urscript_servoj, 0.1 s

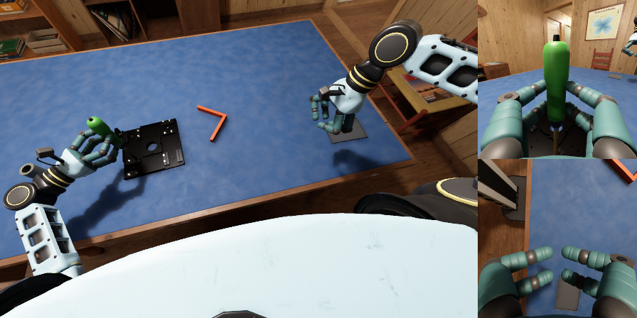R joints 41 88 -43 123 101 -82 28, 366 -303 951, -2 26 -97, 99 11 0, 9, tips 19 -13 109, 19 13 109, -19 13 109, -19 -13 109. L joints -8 15 27 96 106 -75 6, 473 282 923, 63 -78 1, -78 -63 0, 22, tips 19 18 129, 19 -21 131, -19 -21 132, -19 17 129. Torso joints 690. Base. Camera 112 -15 1369, 43 -10 -90, -22 -97 0
servoj([0.7196, 1.5360, -0.7528, 2.1533, 1.7610, -1.4298, 0.4818]) # right
rq_move(234) # right
set_thumb([0.019, -0.013, 0.109]) # right
set_index([0.019, 0.013, 0.109]) # right
set_middle([-0.019, 0.013, 0.109]) # right
set_ring([-0.019, -0.013, 0.109]) # right
servoj([-0.1352, 0.2705, 0.4722, 1.6802, 1.8577, -1.3143, 0.1056]) # left
rq_move(205) # left
set_thumb([0.019, 0.018, 0.129]) # left
set_index([0.019, -0.021, 0.131]) # left
set_middle([-0.019, -0.021, 0.132]) # left
set_ring([-0.019, 0.017, 0.129]) # left
set_torso([0.690])
set_base([0.000, 0.000, 0.0000])

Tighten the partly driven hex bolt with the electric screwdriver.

servoj([0.7206, 1.5321, -0.7522, 2.1517, 1.7593, -1.4330, 0.4835]) # right
set_thumb([0.019, -0.012, 0.109]) # right
set_index([0.019, 0.012, 0.109]) # right
servoj([-0.1278, 0.2731, 0.4697, 1.6603, 1.8566, -1.3184, 0.0940]) # left
rq_move(239) # left
set_thumb([0.019, -0.006, 0.118]) # left
set_index([0.020, 0.021, 0.105]) # left
set_middle([-0.018, 0.022, 0.105]) # left
set_ring([-0.018, -0.023, 0.100]) # left
